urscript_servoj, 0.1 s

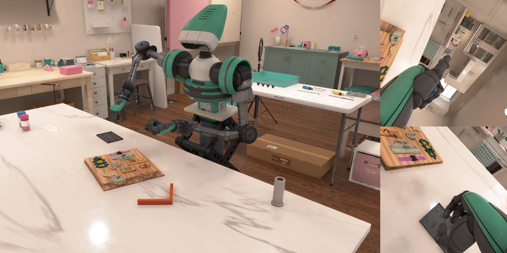R joints 27 106 -47 134 49 -30 51, 394 -324 87, 0 0 -100, 98 19 0, 3, tips 17 34 106, 18 60 108, 6 43 74, -10 40 66, -21 39 60. L joints 5 15 -18 118 132 9 37, 551 108 268, 54 -40 74, -82 -8 56, 0, tips 66 -95 79, 22 -41 78, 5 -40 77, -11 -37 74, -29 -46 75. Torso joints 230. Base. Camera 1445 1168 713, -70 -63 -34, -68 74 2
servoj([0.4702, 1.8425, -0.8130, 2.3393, 0.8615, -0.5309, 0.8821]) # right
rq_move(247) # right
set_thumb([0.017, 0.034, 0.106]) # right
set_index([0.018, 0.060, 0.108]) # right
set_middle([0.006, 0.043, 0.074]) # right
set_ring([-0.010, 0.040, 0.066]) # right
set_little([-0.021, 0.039, 0.060]) # right
servoj([0.0807, 0.2674, -0.3186, 2.0508, 2.3052, 0.1530, 0.6416]) # left
rq_move(255) # left
set_thumb([0.066, -0.095, 0.079]) # left
set_index([0.022, -0.041, 0.078]) # left
set_middle([0.005, -0.040, 0.077]) # left
set_ring([-0.011, -0.037, 0.074]) # left
set_little([-0.029, -0.046, 0.075]) # left
set_torso([0.230])
set_base([0.000, 0.000, 0.0000])

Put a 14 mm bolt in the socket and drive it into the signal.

servoj([0.4729, 1.8438, -0.8127, 2.3479, 0.8537, -0.5381, 0.8876]) # right
rq_move(246) # right
set_thumb([0.017, 0.034, 0.107]) # right
set_ring([-0.010, 0.040, 0.065]) # right
servoj([0.0772, 0.2738, -0.3165, 2.0577, 2.3112, 0.1569, 0.6450]) # left
set_thumb([0.064, -0.095, 0.080]) # left
set_index([0.022, -0.042, 0.073]) # left
set_middle([0.005, -0.041, 0.071]) # left
set_ring([-0.011, -0.037, 0.070]) # left
set_little([-0.029, -0.046, 0.074]) # left
set_base([0.019, -0.047, 0.0000])
